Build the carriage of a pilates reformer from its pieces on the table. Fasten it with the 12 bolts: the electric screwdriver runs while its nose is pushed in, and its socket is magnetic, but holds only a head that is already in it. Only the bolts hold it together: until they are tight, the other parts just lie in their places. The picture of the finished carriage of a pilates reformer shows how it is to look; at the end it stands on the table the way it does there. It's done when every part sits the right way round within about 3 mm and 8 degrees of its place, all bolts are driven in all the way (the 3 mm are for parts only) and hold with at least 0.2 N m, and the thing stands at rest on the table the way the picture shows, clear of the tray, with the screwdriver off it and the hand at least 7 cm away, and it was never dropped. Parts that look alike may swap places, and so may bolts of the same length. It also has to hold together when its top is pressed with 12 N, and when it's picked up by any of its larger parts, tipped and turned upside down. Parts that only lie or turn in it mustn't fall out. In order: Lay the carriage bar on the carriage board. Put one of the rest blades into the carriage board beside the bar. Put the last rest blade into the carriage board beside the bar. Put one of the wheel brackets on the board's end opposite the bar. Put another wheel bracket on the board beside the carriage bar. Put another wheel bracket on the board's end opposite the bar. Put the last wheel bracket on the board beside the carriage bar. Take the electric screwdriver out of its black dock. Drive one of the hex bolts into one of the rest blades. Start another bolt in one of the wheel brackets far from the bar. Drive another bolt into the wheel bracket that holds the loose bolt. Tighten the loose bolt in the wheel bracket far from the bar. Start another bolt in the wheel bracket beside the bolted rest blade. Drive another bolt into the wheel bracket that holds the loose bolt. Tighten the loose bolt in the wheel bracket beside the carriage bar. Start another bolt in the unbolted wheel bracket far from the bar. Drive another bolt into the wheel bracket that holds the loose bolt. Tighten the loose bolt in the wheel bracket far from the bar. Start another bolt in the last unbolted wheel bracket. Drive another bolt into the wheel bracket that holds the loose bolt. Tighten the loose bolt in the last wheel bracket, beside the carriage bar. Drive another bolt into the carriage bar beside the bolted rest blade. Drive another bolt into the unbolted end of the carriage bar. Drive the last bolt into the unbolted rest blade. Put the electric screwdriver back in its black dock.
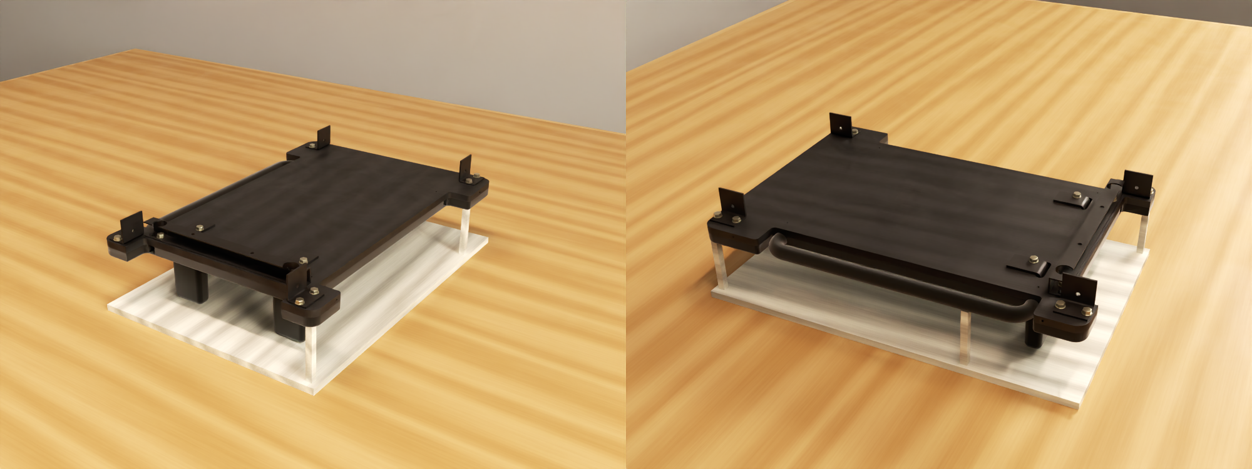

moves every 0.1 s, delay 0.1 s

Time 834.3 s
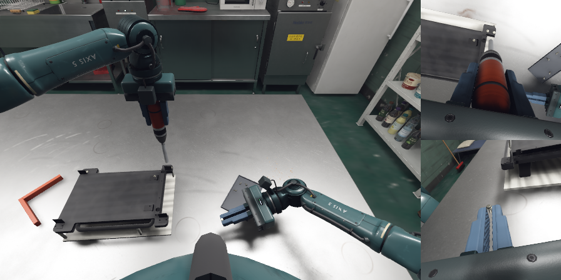C544 R502640315407526474473499596006e594596273 L463588354500600501600500504034e406542308 E500544

L535501465
L535501465
L535501465
L534501464
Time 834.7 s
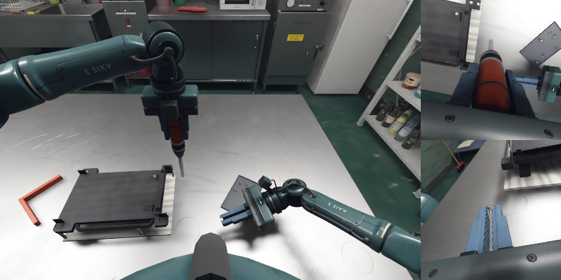C544 R502639315407526474473499596006e594596273 L478588339500600501600500504034e411542310 E500544

L533502465
L533501465
L533500465
L531500467
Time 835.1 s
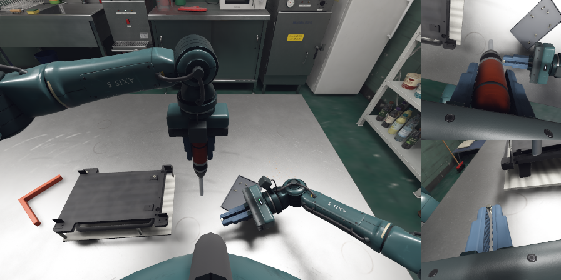C544 R502639315407526474473499596006e594596273 L491589326500600501600500504034e418542312 E500544

L525500473
L517500481
L510499489
hold
